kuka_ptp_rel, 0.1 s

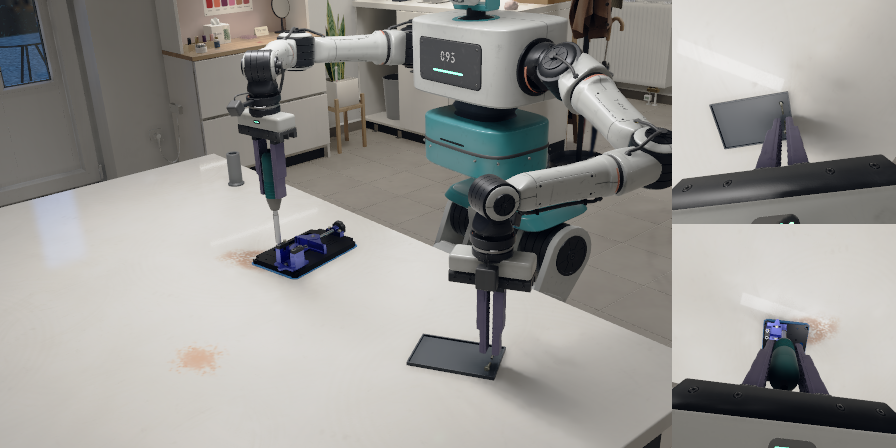R joints 95 15 -89 67 -87 94 37, 552 -80 185, 0 0 -100, 25 -97 0, 35. L joints 43 67 -46 88 -106 89 -131, 446 466 39, 0 0 -100, -56 83 0, 9. Torso joints 332. Base. Camera 1173 1240 703, -46 -80 -38, -85 52 -6

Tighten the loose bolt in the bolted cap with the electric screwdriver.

R: PTP_REL {A1 -0.11, A2 0.02, A3 -0.05, A4 0.08, A5 -0.07, A6 -0.12, A7 0.05}
R: GRIP(25.2)
L: GRIP(9.6)
